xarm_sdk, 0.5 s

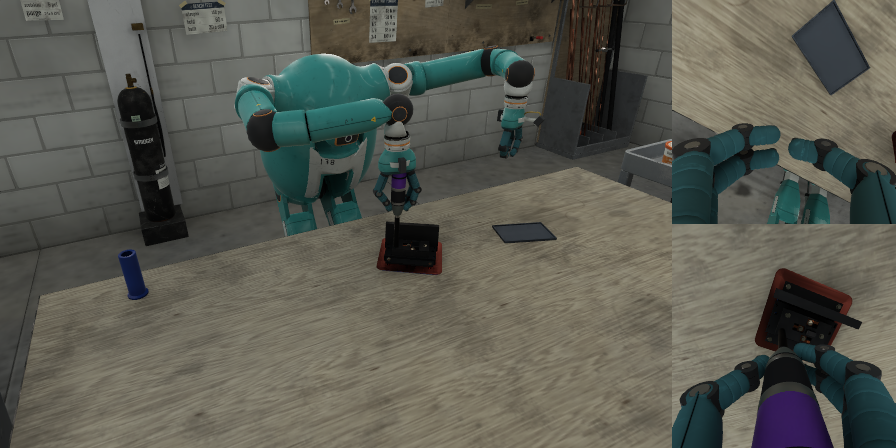R 526 -20 163, 1 3 -100, 21 98 4, 22, tips 0 -21 145, 12 17 145, -12 19 146. L 435 405 183, 0 0 -100, 49 -87 0, 7, tips 0 13 130, 12 -11 131, -12 -12 131. Base. Camera 1409 -568 664, -81 35 -47, 41 91 -3
right.set_servo_cartesian([526.0, -20.3, 163.0, 178.0, 0.1, 167.7])
right.set_gripper_position(145)
right.move_thumb(0.0, -20.8, 144.8)
right.move_index(11.5, 17.2, 145.3)
right.move_middle(-11.5, 18.6, 145.6)
left.set_servo_cartesian([435.1, 405.4, 183.3, 179.9, 0.3, 29.7])
left.set_gripper_position(47)
left.move_thumb(0.0, 12.6, 129.5)
left.move_index(11.5, -11.4, 131.0)
left.move_middle(-11.5, -11.5, 130.9)
base.move(0.0, 0.0, 0.0)

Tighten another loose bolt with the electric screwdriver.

right.set_servo_cartesian([526.1, -20.8, 156.9, 178.1, -0.3, 167.9])
right.set_gripper_position(47)
right.move_thumb(0.0, 9.0, 130.5)
right.move_index(11.5, -4.4, 136.2)
right.move_middle(-11.5, -6.4, 133.7)
left.set_servo_cartesian([435.7, 405.4, 183.3, 179.9, 0.3, 29.7])
left.set_gripper_position(49)
left.move_thumb(0.0, 12.2, 129.7)
left.move_index(11.5, -11.5, 131.0)
left.move_middle(-11.5, -11.6, 131.0)
